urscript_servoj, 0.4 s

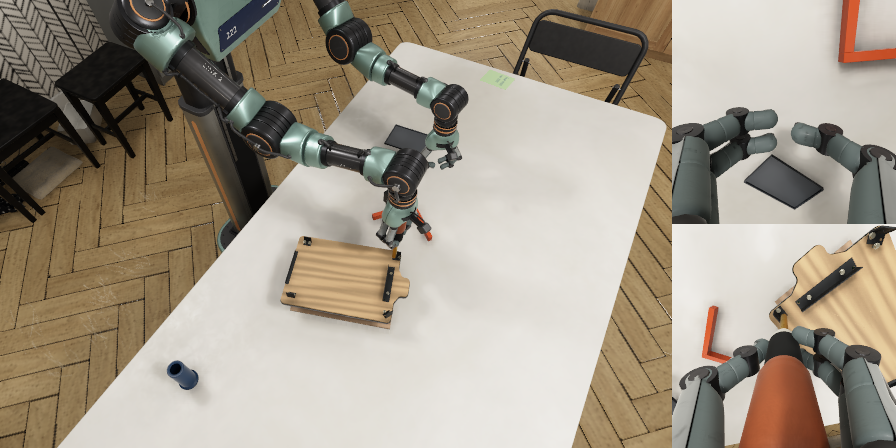R joints 43 -6 56 -4 -99 110, 624 -183 191, -1 1 -100, -28 -96 -1, 18, tips 0 -20 145, 12 15 146, -12 16 146. L joints 36 -11 50 -9 -87 49, 594 136 102, 0 0 -100, -75 -67 0, 11, tips 0 15 130, 12 -13 131, -12 -13 131. Torso joints 832. Base. Camera 835 -714 1088, -33 45 -83, 85 52 -5
servoj([0.7484, -0.1002, 0.9761, -0.0619, -1.7335, 1.9142]) # right
rq_move(218) # right
set_thumb([0.000, -0.020, 0.145]) # right
set_index([0.012, 0.015, 0.146]) # right
set_middle([-0.012, 0.016, 0.146]) # right
servoj([0.6346, -0.1879, 0.8714, -0.1511, -1.5123, 0.8502]) # left
rq_move(233) # left
set_thumb([0.000, 0.015, 0.130]) # left
set_index([0.012, -0.013, 0.131]) # left
set_middle([-0.012, -0.013, 0.131]) # left
set_torso([0.832])
set_base([0.000, 0.000, 0.0000])

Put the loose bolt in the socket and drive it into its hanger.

servoj([0.7424, -0.1001, 1.0086, -0.0591, -1.7590, 1.9131]) # right
rq_move(247) # right
set_thumb([0.000, 0.011, 0.129]) # right
set_index([0.012, -0.011, 0.132]) # right
set_middle([-0.012, -0.010, 0.132]) # right
servoj([0.6319, -0.1883, 0.8772, -0.1515, -1.5150, 0.8495]) # left
rq_move(234) # left
set_thumb([0.000, 0.014, 0.130]) # left
set_middle([-0.012, -0.012, 0.131]) # left
set_base([0.000, 0.000, 0.0002])
